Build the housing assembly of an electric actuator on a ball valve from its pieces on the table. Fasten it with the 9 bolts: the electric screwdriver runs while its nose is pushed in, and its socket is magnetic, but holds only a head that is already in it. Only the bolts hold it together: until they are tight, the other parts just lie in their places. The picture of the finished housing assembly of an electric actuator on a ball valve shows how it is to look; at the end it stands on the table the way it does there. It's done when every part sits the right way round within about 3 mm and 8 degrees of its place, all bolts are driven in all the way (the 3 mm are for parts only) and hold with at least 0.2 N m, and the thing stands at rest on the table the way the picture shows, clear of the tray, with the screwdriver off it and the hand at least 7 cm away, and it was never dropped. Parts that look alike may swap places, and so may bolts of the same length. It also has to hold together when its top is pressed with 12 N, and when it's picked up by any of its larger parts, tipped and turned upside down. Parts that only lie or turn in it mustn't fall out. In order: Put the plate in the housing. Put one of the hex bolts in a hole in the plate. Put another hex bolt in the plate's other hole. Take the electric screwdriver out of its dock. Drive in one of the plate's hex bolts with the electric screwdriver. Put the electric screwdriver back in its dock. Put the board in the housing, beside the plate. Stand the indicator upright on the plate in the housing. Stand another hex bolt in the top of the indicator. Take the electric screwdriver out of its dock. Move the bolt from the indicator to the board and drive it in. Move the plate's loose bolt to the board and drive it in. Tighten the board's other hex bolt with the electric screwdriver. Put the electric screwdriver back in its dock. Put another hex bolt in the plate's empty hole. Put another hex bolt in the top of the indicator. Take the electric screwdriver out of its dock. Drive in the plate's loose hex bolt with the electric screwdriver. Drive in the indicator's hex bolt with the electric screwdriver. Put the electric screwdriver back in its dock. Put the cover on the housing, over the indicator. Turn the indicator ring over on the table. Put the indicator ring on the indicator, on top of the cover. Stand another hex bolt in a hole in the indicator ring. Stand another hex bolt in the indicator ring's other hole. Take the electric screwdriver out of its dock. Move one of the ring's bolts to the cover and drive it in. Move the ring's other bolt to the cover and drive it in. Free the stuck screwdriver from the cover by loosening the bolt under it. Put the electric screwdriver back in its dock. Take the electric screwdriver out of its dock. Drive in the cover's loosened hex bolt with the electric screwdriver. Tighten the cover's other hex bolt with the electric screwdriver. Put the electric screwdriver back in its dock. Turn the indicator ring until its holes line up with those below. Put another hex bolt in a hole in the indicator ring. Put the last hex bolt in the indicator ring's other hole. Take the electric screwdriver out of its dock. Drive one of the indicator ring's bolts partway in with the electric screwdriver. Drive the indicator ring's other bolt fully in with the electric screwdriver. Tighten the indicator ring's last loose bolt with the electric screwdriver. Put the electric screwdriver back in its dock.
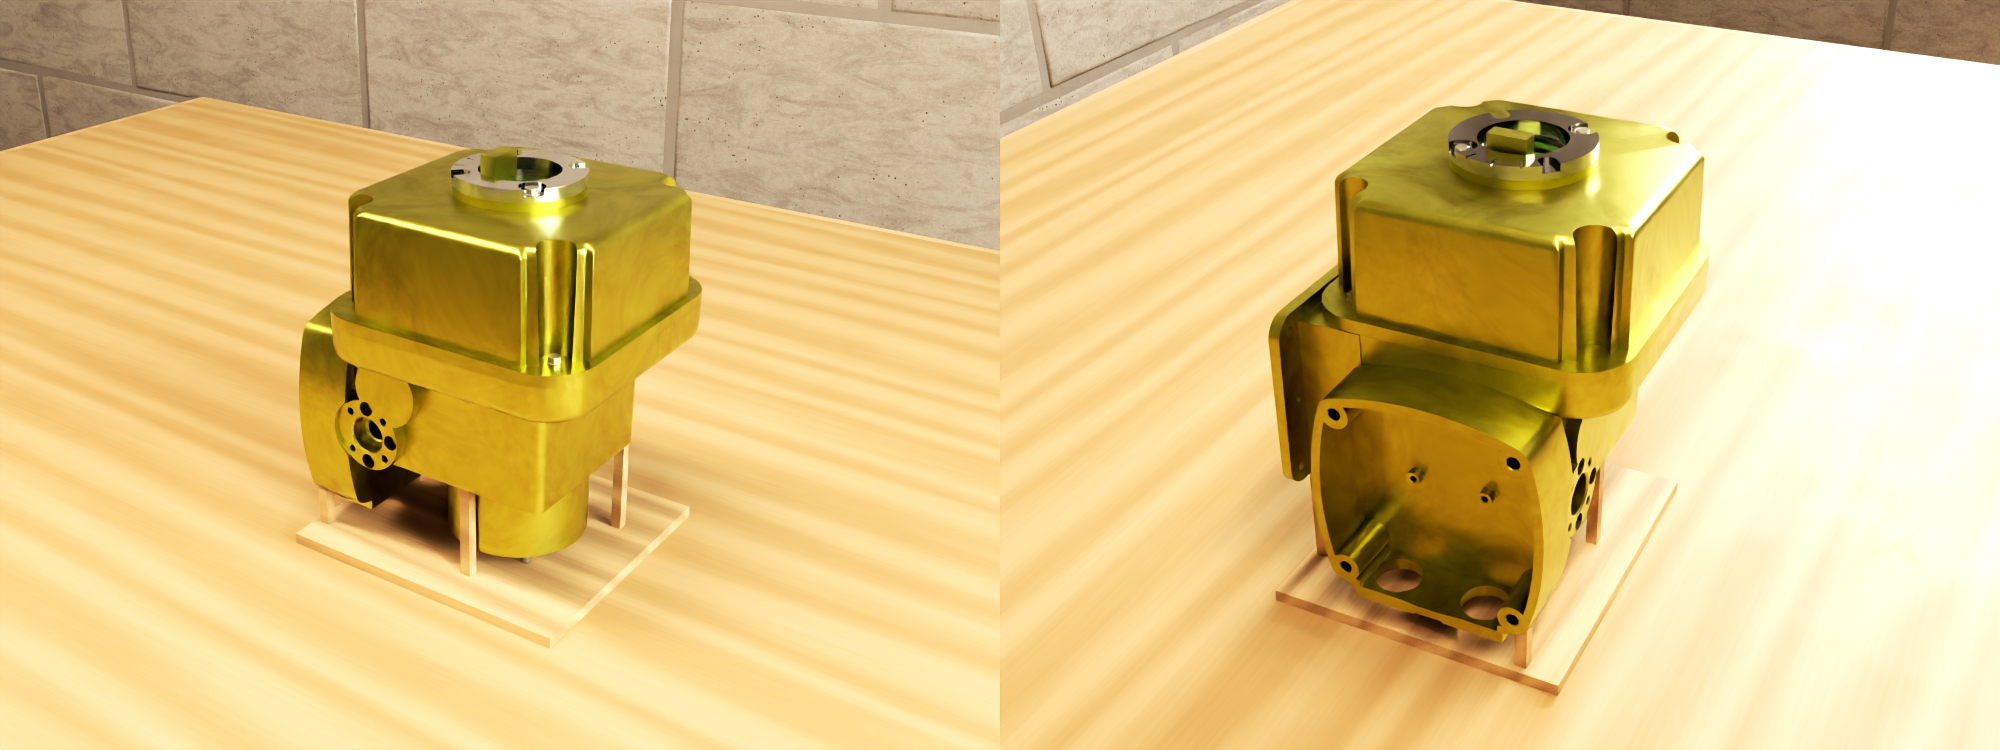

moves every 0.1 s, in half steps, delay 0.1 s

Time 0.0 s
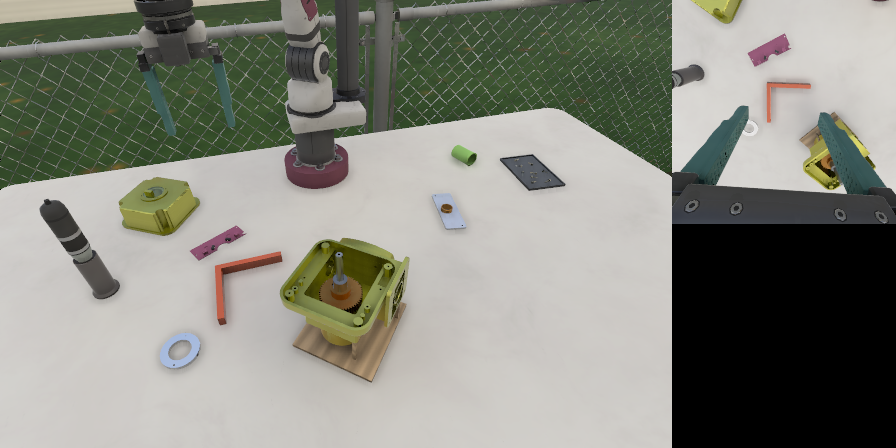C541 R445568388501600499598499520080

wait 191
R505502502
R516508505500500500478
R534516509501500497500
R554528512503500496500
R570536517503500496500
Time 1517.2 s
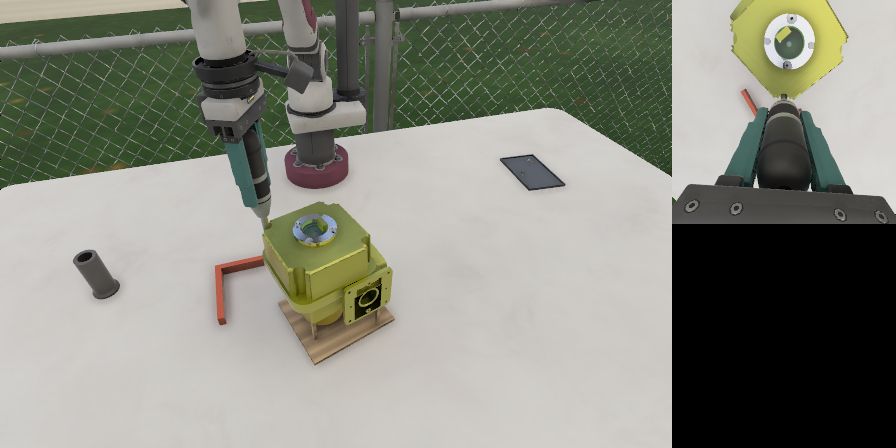C541 R470577356502600500474500403035

R504498503
hold
R502496504
R502494504
hold
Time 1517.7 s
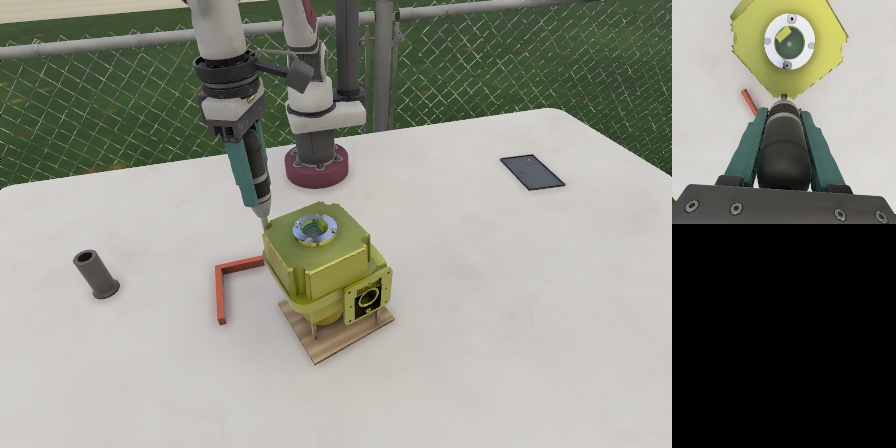C541 R470577356502600500474500403035

hold
hold
hold
hold
hold
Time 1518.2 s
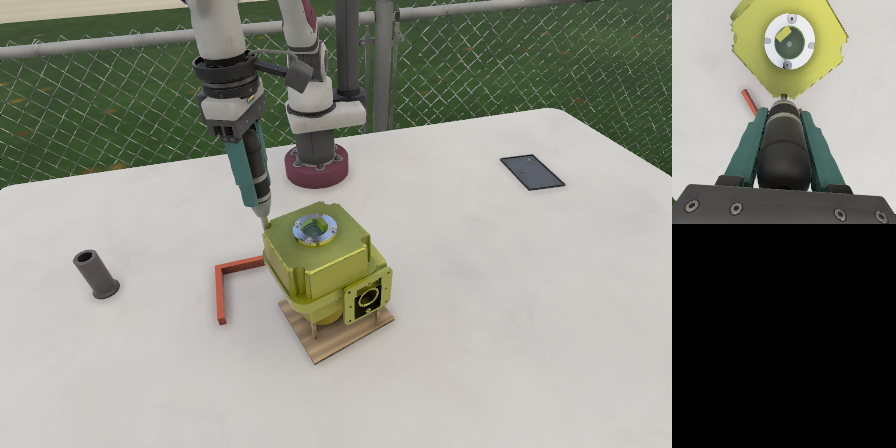C541 R470577357502600500474500403035

hold
hold
hold
hold
hold
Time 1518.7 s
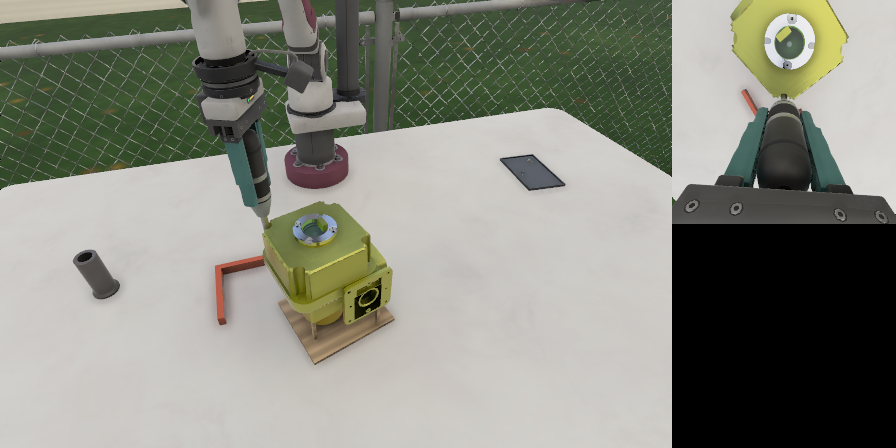C541 R470577357502600500474500403035

R503498501
hold
R504500503
hold
hold
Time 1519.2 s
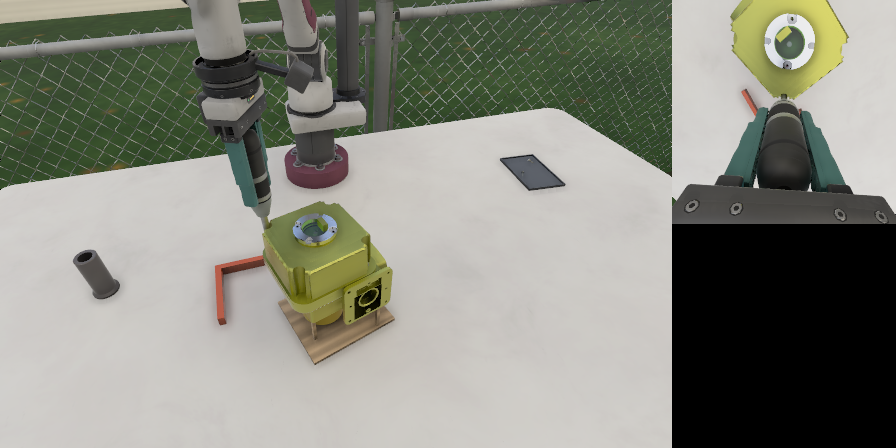C541 R470577357502600500474500403035

hold
hold
R501500502
R501500502501490497500
R501500502502458499500
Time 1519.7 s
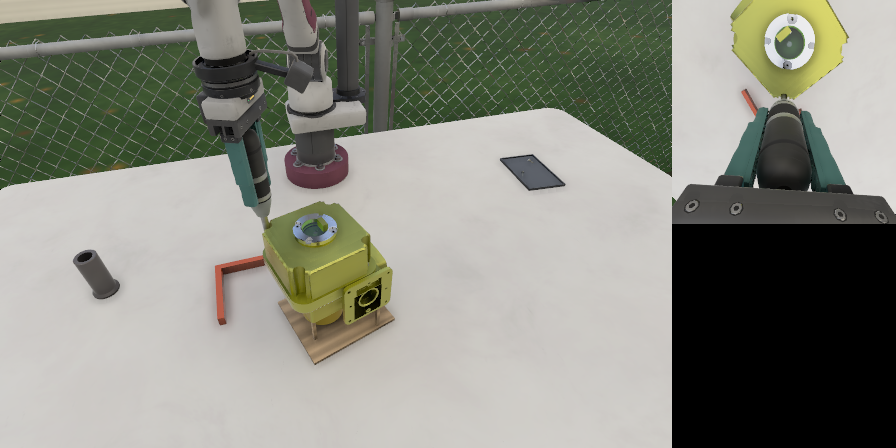C541 R470577357502600500477500403035

R503500501500424500500
R501500502500406500500
R501500502500412500500
R501500502500446500500
hold
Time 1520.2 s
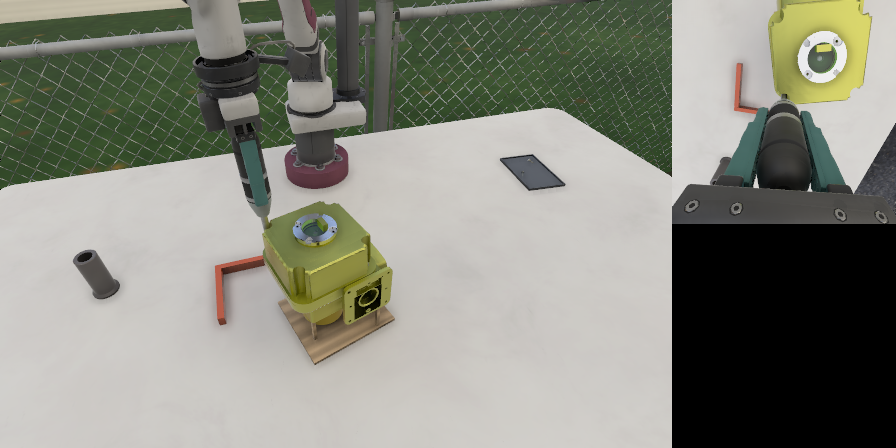C541 R470577357502600499541498409035

R501500502502496499500
hold
hold
hold
hold
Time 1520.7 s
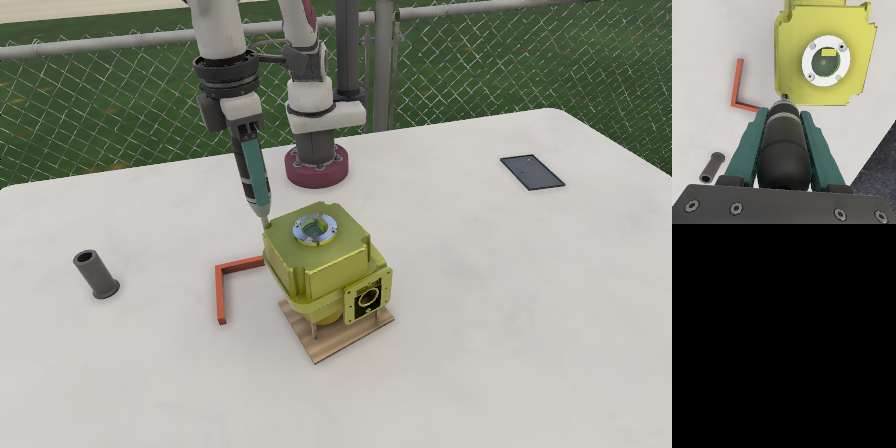C541 R470577357502600499543498410035

hold
R503500501505500502500
R503500501508500502500
R501500502508500502500
R501500502511502503500
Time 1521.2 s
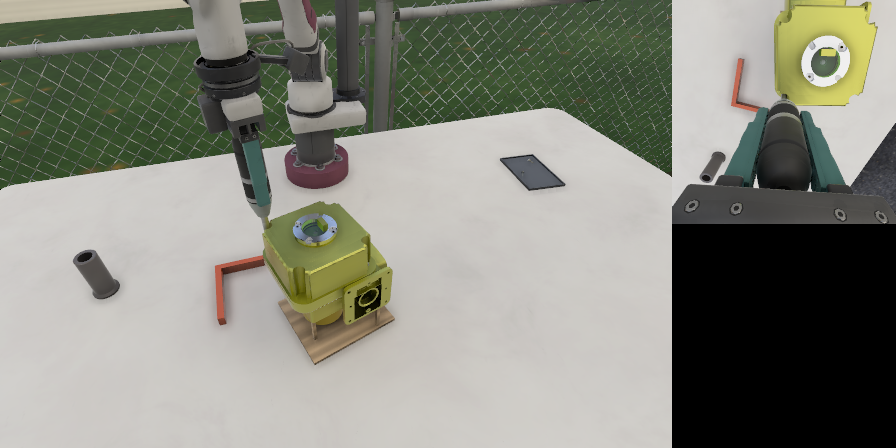C541 R470577356502600500543499410035

R501500502514502504500
R499502503514500504500
R500502504
hold
hold
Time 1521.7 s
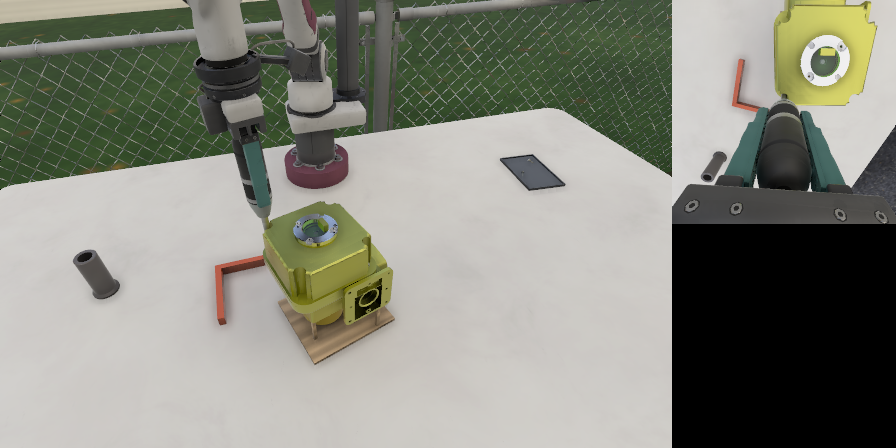C541 R471577356501600502542501409035

hold
hold
hold
hold
hold
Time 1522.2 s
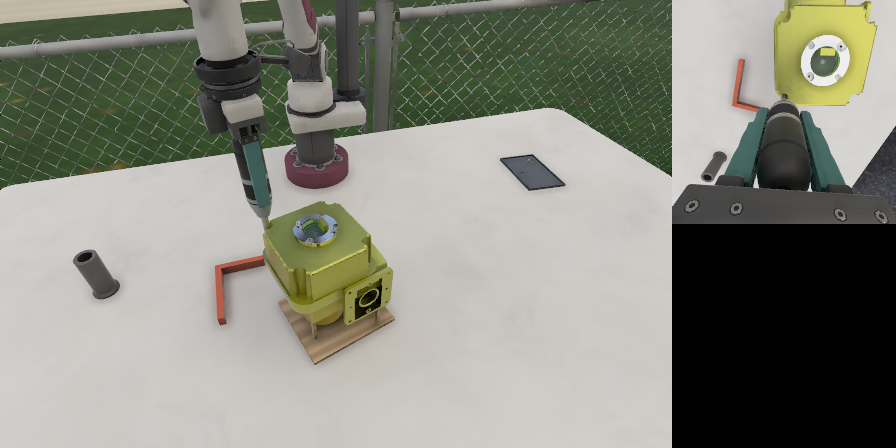C541 R471577356501600502542501409035

hold
hold
hold
R499502507508500502500
hold
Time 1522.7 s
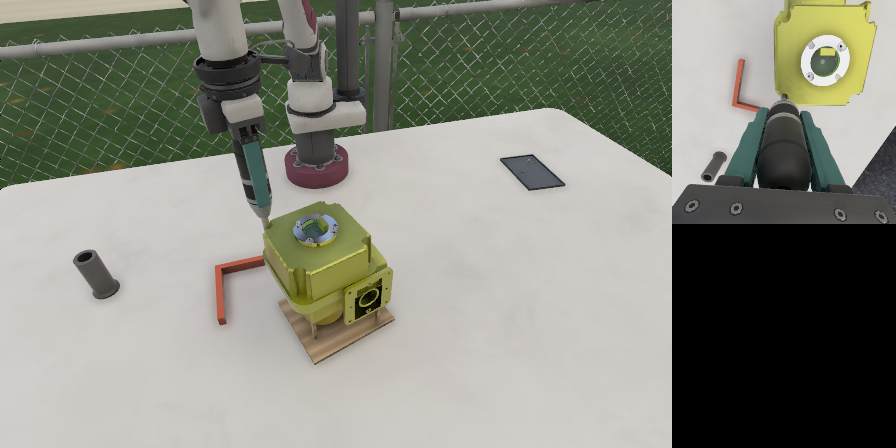C541 R471577356501600501542500409035

R498502505505500502500
hold
R500500504504498500500
R500500504503498501500
R501500502503500501500
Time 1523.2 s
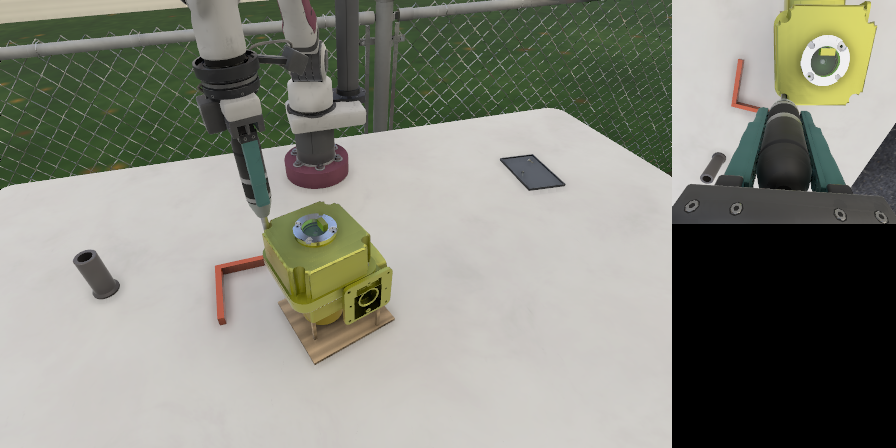C541 R470577356502600500543499410035

R501502502502500499500
hold
R501502502500500500500
hold
hold
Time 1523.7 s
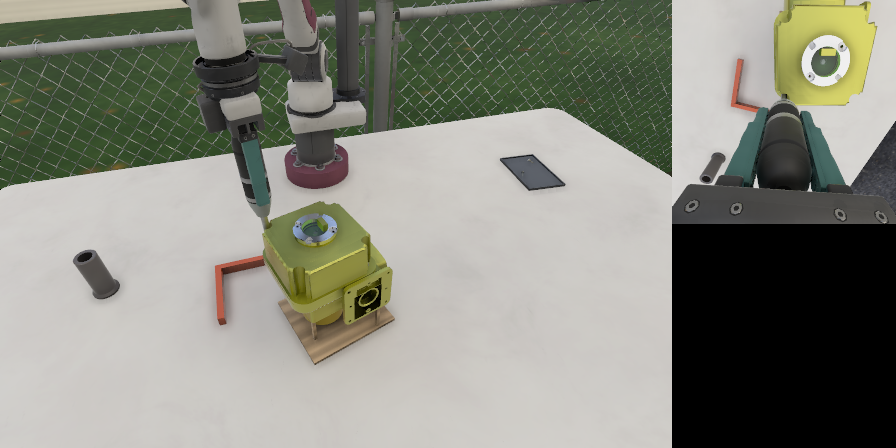C541 R470577357502600499542498409035

hold
hold
R501500502
R500498500
hold
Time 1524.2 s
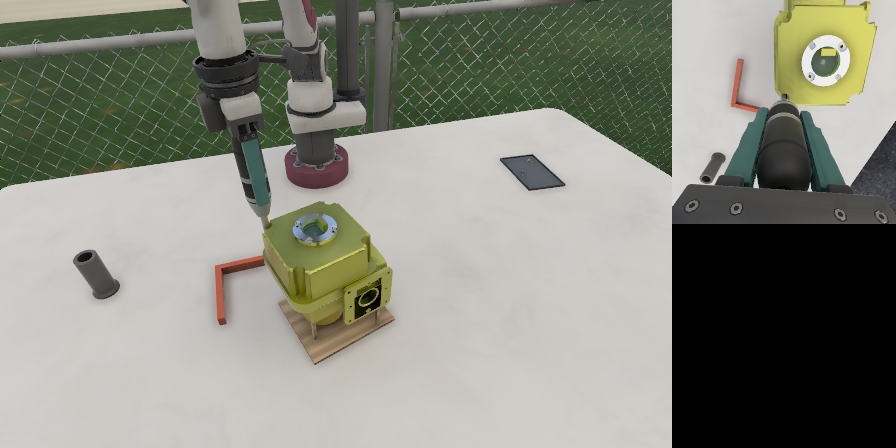C541 R470577357503600499542498409035

R502496499
hold
hold
hold
hold
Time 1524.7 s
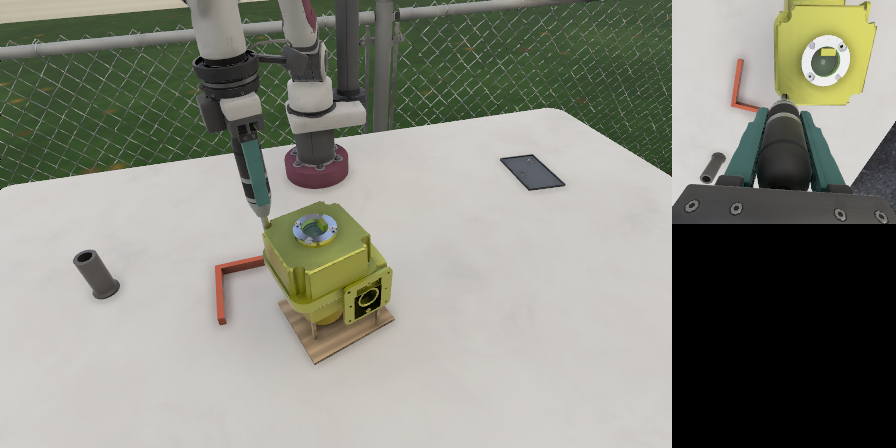C541 R470577356502600499542499409035

hold
hold
hold
hold
hold
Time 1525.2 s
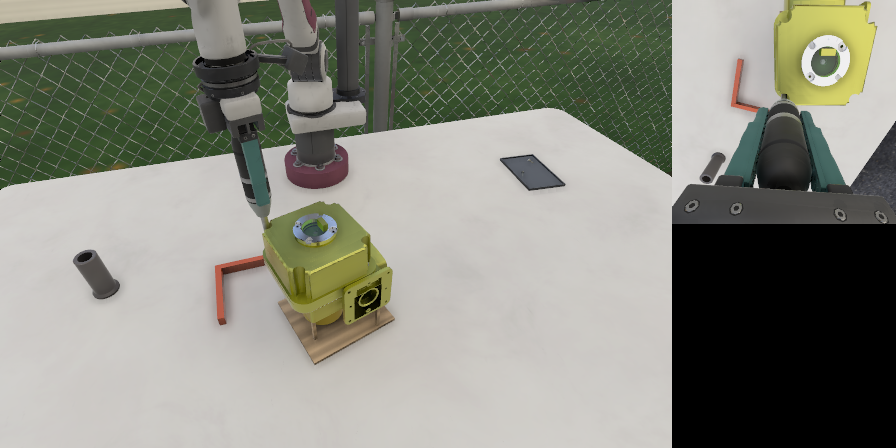C541 R470577356502600499542499409035

hold
hold
R500498500
R500500500
hold
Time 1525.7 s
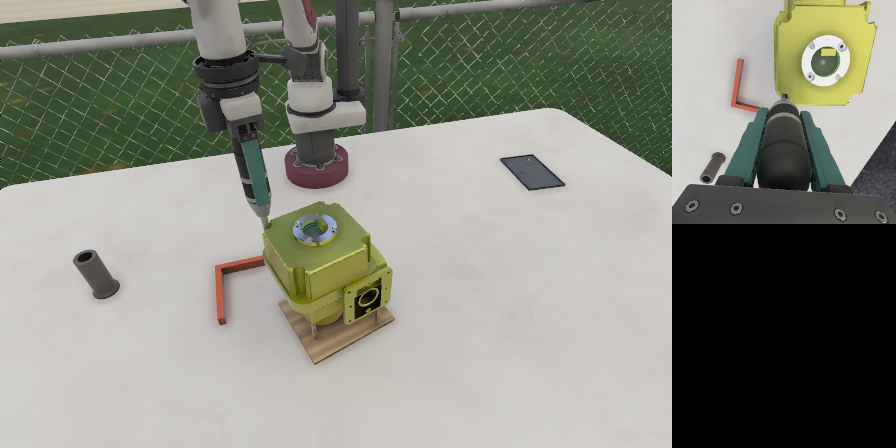C541 R470577356502600499542498409035

hold
hold
hold
hold
hold
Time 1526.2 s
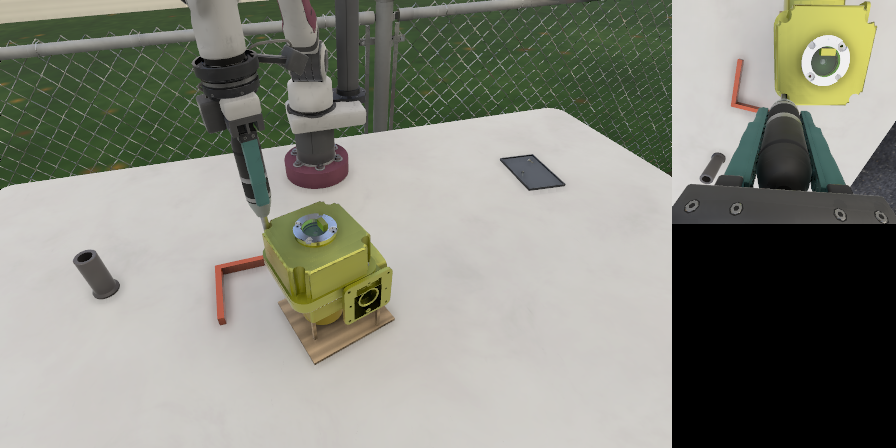C541 R470577356503600499542498409035

hold
hold
hold
hold
hold
